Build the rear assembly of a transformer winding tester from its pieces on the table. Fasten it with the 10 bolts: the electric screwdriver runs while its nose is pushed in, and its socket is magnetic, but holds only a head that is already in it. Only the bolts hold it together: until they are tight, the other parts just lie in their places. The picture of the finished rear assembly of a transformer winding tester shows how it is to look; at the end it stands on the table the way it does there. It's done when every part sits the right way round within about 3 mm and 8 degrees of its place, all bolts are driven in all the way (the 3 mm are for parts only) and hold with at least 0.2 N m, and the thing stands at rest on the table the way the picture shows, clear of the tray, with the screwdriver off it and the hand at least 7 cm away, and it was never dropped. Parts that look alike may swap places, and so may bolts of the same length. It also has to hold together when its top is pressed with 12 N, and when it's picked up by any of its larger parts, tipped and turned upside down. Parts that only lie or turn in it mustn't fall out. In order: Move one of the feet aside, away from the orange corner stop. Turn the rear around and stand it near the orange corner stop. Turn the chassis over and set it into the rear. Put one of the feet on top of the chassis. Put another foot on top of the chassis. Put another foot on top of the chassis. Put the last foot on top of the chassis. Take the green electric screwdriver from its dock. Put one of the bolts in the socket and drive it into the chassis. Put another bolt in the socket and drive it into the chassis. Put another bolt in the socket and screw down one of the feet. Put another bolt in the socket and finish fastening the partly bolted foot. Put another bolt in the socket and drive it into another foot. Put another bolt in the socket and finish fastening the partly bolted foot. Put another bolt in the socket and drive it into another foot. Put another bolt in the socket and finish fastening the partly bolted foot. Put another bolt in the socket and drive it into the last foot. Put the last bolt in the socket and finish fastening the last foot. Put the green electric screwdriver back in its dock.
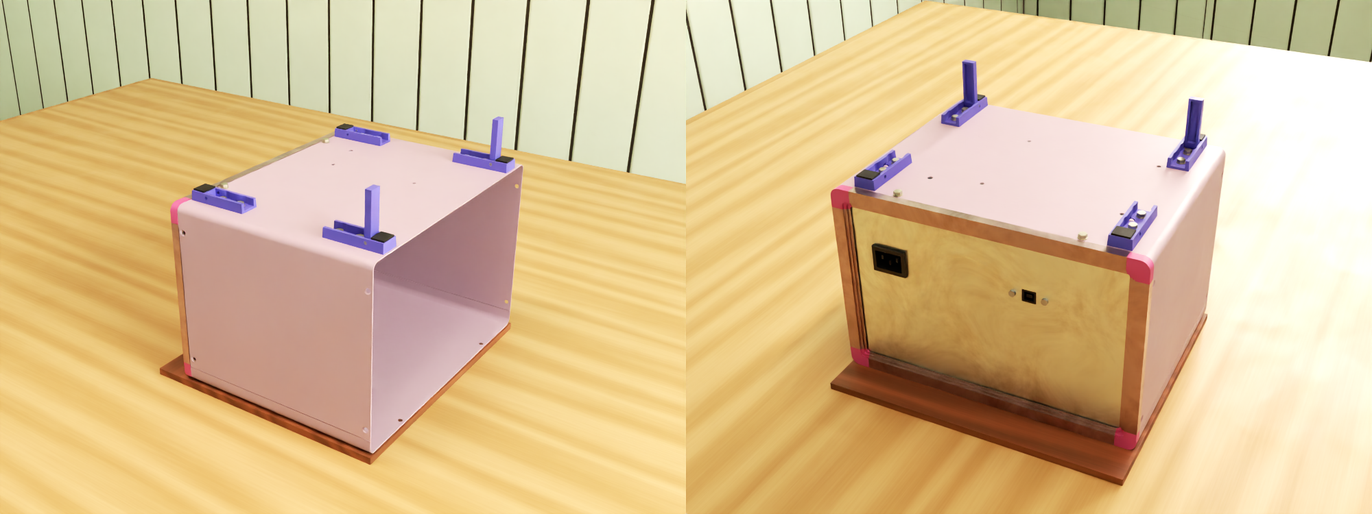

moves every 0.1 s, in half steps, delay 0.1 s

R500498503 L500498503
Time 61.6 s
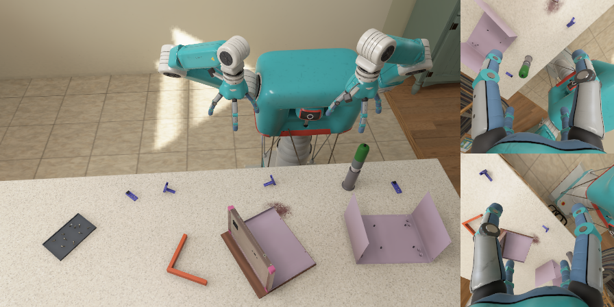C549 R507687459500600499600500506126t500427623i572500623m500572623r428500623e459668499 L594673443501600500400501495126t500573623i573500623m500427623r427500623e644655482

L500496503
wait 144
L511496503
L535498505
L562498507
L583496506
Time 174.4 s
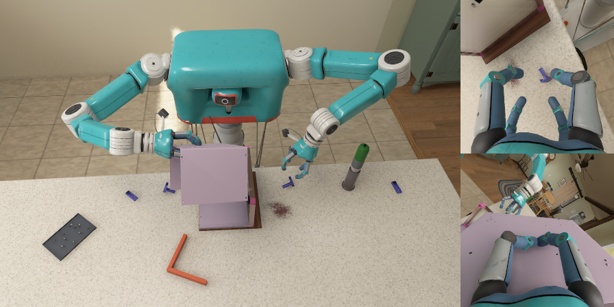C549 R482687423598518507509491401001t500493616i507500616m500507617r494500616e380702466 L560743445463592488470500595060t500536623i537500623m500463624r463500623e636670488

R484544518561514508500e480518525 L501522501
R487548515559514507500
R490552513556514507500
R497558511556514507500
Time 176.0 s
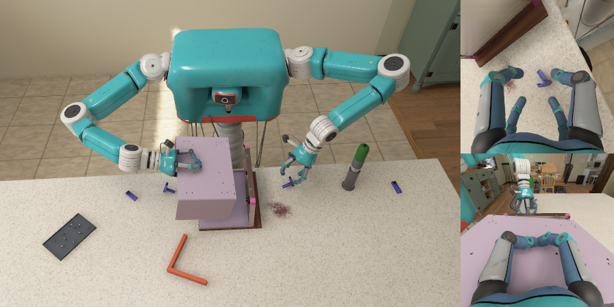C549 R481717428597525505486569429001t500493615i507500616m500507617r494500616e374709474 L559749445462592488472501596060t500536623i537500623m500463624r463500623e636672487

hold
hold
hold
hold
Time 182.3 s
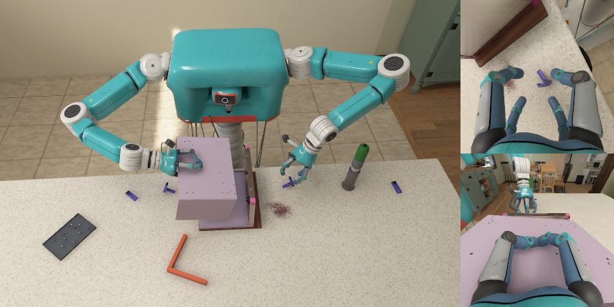C549 R482717428597526503485567428001t500493615i507500616m500507617r494500616e375709474 L559749445462592488472501596060t500536623i537500623m500463624r463500623e636672487

R530494508487506504500
R532496508487506504500
R537498509490506504500
R538506508493504501500
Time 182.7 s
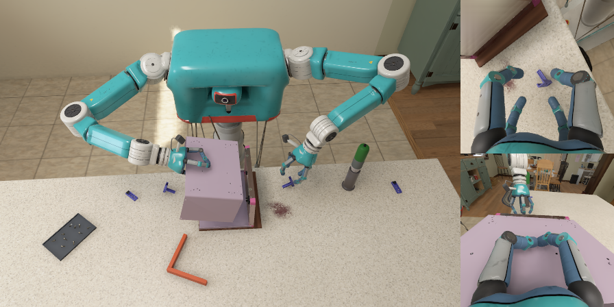C549 R488717429596529497479560423001t500493615i507500616m500507617r494500616e376706471 L559749445462592488472501596060t500536623i537500623m500463624r463500623e636672487

R538516505497502497500
R525520503500500492500
R508518503500500486500e506546506
R499514504500500483500
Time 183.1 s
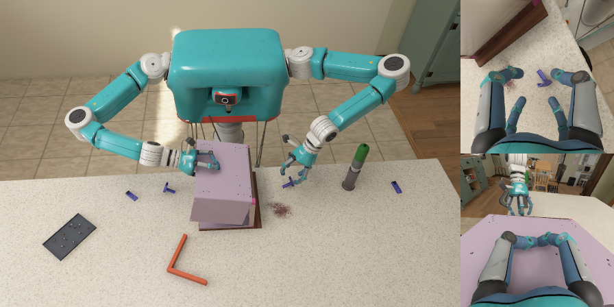C549 R495722429597525495481560422001t500493615i507500616m500507617r494500616e380708468 L560749445462592488472501596060t500536623i537500623m500463624r463500623e636672487

R496512504500500483500
R497508503500500483500
R499508501499500484500
R500508503500500486500
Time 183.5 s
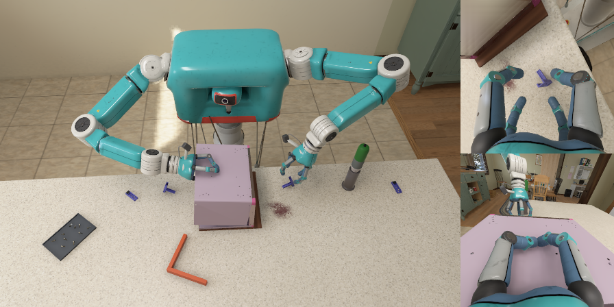C549 R494725429599513495488562422000t500493615i507500616m500507617r494500616e380720472 L560749445462592488472501596060t500536623i537500623m500463624r463500623e636672487

R500508503502500487500
R503502503500500492500
R507498502
R510496502
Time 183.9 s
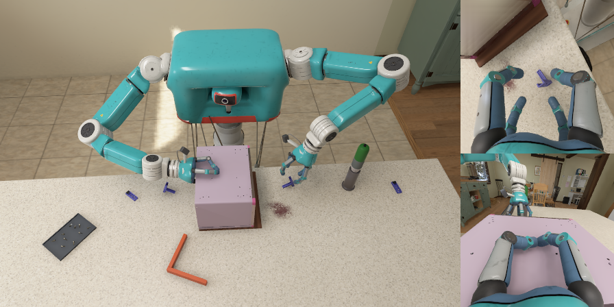C549 R495727429600506495492563423000t500493615i507500616m500507617r494500616e382729475 L559749445462592488472501596060t500536623i537500623m500463624r463500623e636673487

R511496503
R510498504
R510500504
R510502504
R508504506
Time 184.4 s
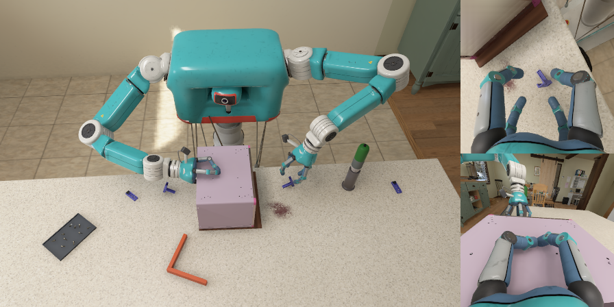C549 R495727429600506495492563422000t500493615i507500616m500507617r494500616e383730475 L559749445462592488472501596060t500536623i537500623m500463624r463500623e636672487

R507506504i480500484
R507508504
hold
hold
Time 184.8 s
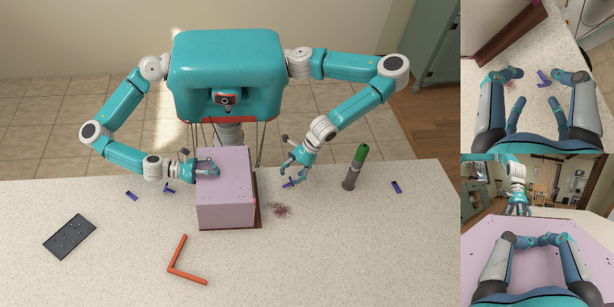C549 R495728429600505495492562422000t500493615i507500616m500507617r494500616e383730475 L559749445462592488472501596060t500536623i537500623m500463624r463500623e636673487

hold
hold
hold
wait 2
R504506504t500506496i484500488m500483487r515500488
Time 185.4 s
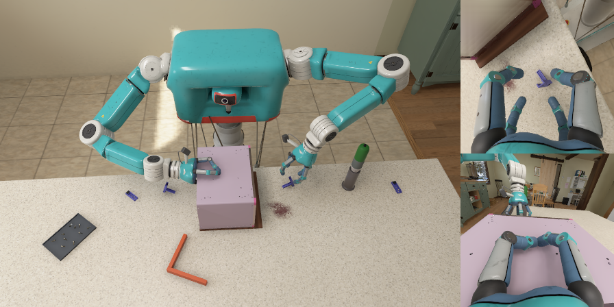C549 R496728429600505495492562422000t500493615i507500616m500507617r494500616e383730475 L559749445462592488472501596060t500536623i537500623m500463624r463500623e636673487

Rt500494502i499500498m500498498r500500499
Rt500482507i516500506m500516505r482500506
Rt500478508i522500507m500522507r477500508
Rt500479506i524500507m500520506r479500506
Rt500491502i514500503
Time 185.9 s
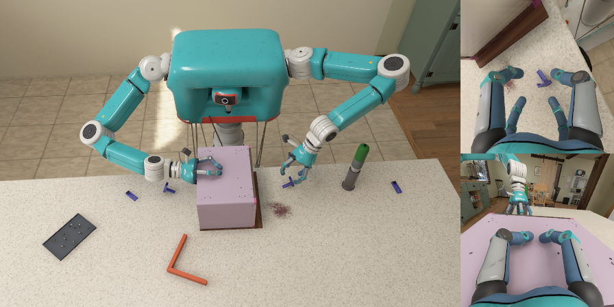C549 R496729429600506495493563422025t500479621i517500620m500517620r483500620e384731475 L560749445462592488472501596060t500536623i537500623m500463624r463500623e636673487

Ri505500501
Rm500503500
R489498500t500499500i501500500m500504500r497500500
R468498498m500503500
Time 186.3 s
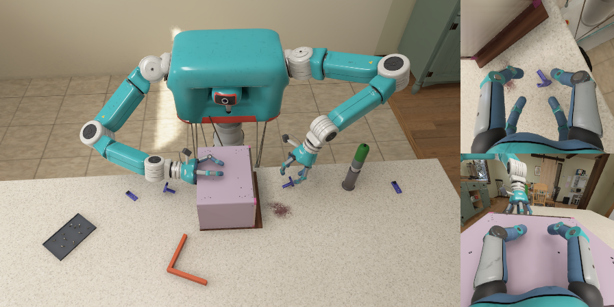C549 R496729429600506495492563423046t500470623i530500623m500529623r471500623e384731475 L560749445462592488472501596060t500536623i537500623m500463624r463500623e636673487

R446498499
R432498499
R428496500e464492538
R429496499
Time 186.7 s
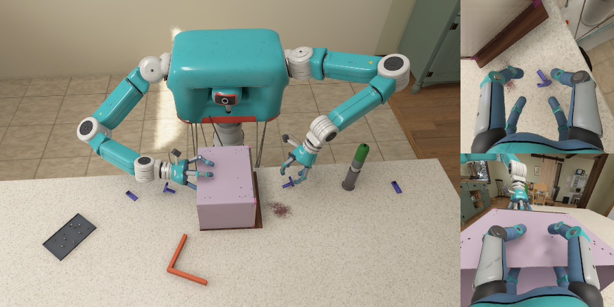C549 R486729429600506495492563423050t500468623i531500623m500531623r469500623e379731481 L559749445462592488472501596060t500536623i537500623m500463624r463500623e636672487

R436496498e481506535
R445498498
R463498499
R484496501
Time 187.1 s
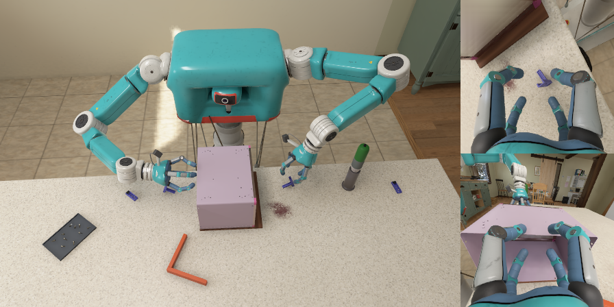C549 R472729428600506495492563423050t500468623i531500623m500532623r469500623e373731488 L559749445462592488472501596060t500536623i537500623m500463624r463500623e636672487

hold
hold
hold
hold
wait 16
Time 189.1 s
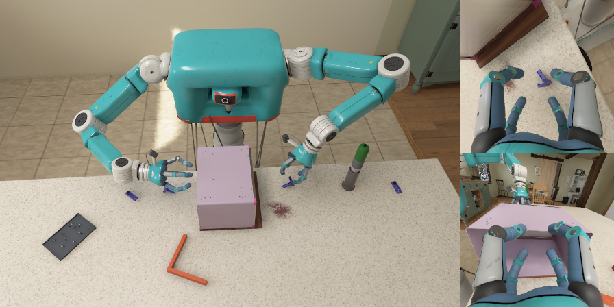C549 R470729428600506495492563423050t500468623i531500623m500532623r469500623e373731489 L560749445462592488472501596060t500536623i537500623m500463624r463500623e636672487

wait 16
Lt500504501i506500502m500496500r493500501
Lt500515503i519500502m500486502r475500501
Lt500524503i542500496m500473502r456500495
Lt500531499i545500491m500469499r456500491
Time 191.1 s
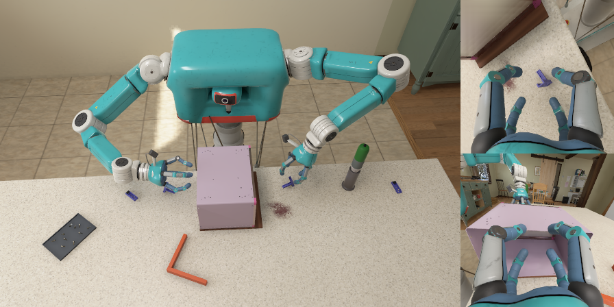C549 R470729428600506495492563423050t500468623i531500623m500532623r469500623e373731489 L560749445462592488472501596068t500541625i543500625m500459624r456500625e636672487

Li537500487m500476497r464500485
Lt500514497i523500487m500487497r479500488
Lt500505498i513500490
Lr494500495
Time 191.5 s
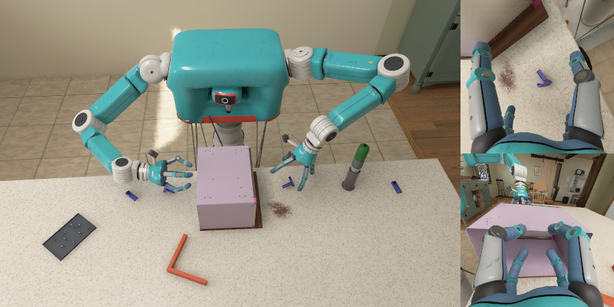C549 R470729428600506495492563423050t500468623i531500623m500532623r469500623e373731489 L559749445462592488472501596126t500572624i589500615m500429624r410500613e636672487

hold
hold
hold
hold
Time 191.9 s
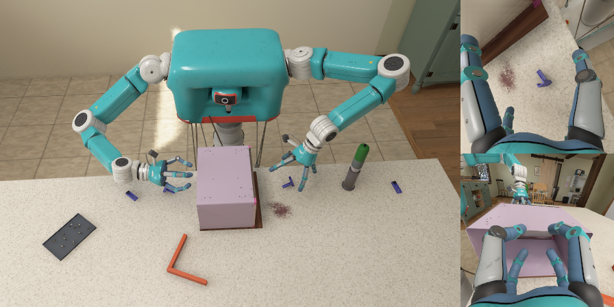C549 R470729428600506495492563423050t500468623i531500623m500532623r469500623e373731489 L560749445462592488472501596126t500573623i596500608m500427623r404500608e636672487

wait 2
L499490501t500493500m500507500
L499476501t500487500m500512500
L499474501500500497500t500488500m500511500
L501496501t500490500m500510500
L501514501t500493500m500511500
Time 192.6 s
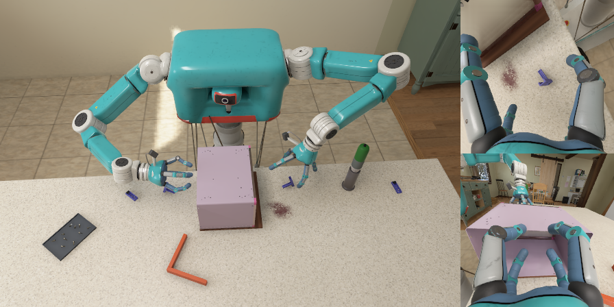C549 R470729428600506495492563423050t500468623i531500623m500532623r469500623e373731489 L559746445463592488472501596110t500562623i596500608m500438624r404500608e636671487

R500498500 L501512501t500495500m500511500
Lt500495500m500511500
Lt500495500m500511500
Lt500493500m500511500
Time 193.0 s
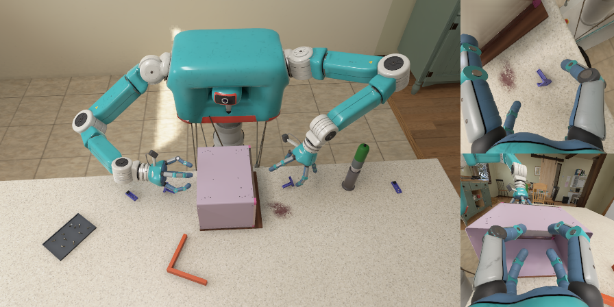C549 R470729428600506495492563423050t500468623i531500623m500532623r469500623e373731489 L560748445463592488472501596091t500554623i596500608m500450624r404500608e636672487

Lt500492500m500504500
Lt500492500m500505500
Lt500492500
Lt500496500m500502500
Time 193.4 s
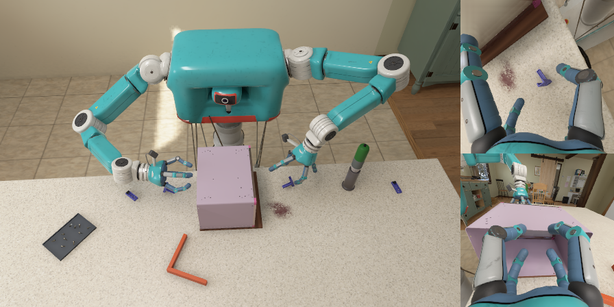C549 R470729428600506495492563423050t500468623i531500623m500532623r469500623e373731489 L560748445463592488472501596074t500546623i596500608m500458624r404500608e636672487

Lt500493499i498500502m500515497r502500502
Lt500484496i496500503m500527491r505500504
Lt500480494i495500504m500529489r505500504
Lt500503501i502500499m500490502r498500499
